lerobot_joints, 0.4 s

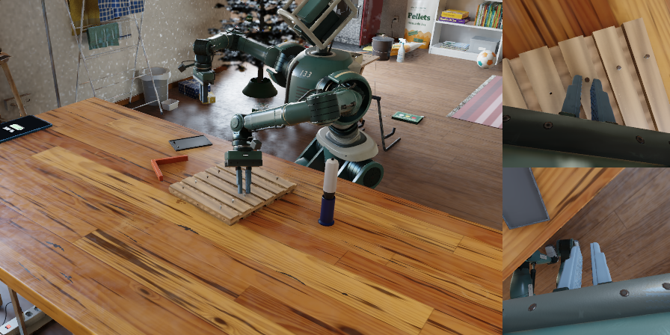R joints 110 69 -99 118 -79 96 -135, 384 -299 891, 0 -1 -100, 7 -100 1, 14. L joints 111 46 -125 114 -106 90 -29, 446 308 802, 16 50 -85, 99 -14 10, 14. Torso joints 249. Base. Camera 965 1601 1592, -34 -82 -45, -93 38 2
{"right_j1.pos": 110.2, "right_j2.pos": 68.6, "right_j3.pos": -98.9, "right_j4.pos": 117.8, "right_j5.pos": -79.1, "right_j6.pos": 96.1, "right_j7.pos": -134.7, "right_grip.pos": 13, "left_j1.pos": 111.4, "left_j2.pos": 45.5, "left_j3.pos": -125.2, "left_j4.pos": 113.9, "left_j5.pos": -105.8, "left_j6.pos": 89.7, "left_j7.pos": -29.4, "left_grip.pos": 13, "t1.pos": 249.4, "forward.pos": 0.0, "left.pos": 0.0, "turn_left.pos": 0.0}

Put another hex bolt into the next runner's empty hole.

{"right_j1.pos": 110.2, "right_j2.pos": 68.5, "right_j3.pos": -98.9, "right_j4.pos": 117.8, "right_j5.pos": -79.1, "right_j6.pos": 96.1, "right_j7.pos": -134.7, "right_grip.pos": 13, "left_j1.pos": 113.5, "left_j2.pos": 45.8, "left_j3.pos": -122.2, "left_j4.pos": 114.2, "left_j5.pos": -102.5, "left_j6.pos": 90.8, "left_j7.pos": -29.2, "left_grip.pos": 13, "t1.pos": 249.4, "forward.pos": 0.2, "left.pos": 0.0, "turn_left.pos": 0.0}
